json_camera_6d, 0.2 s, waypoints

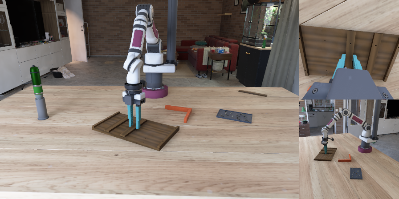R -60 102 853, 0 94 33, -87 -17 47, 23. Camera 410, 0 -94 -34
{"arm": {"position": [-0.060, 0.102, 0.853], "rotation": [-0.501, 0.288, -0.816, -0.865, -0.169, 0.471], "gripper": 0.023}}

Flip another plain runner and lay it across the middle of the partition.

{"arm": {"position": [-0.060, 0.106, 0.853], "rotation": [-0.502, 0.283, -0.817, -0.865, -0.170, 0.472], "gripper": 0.001}}
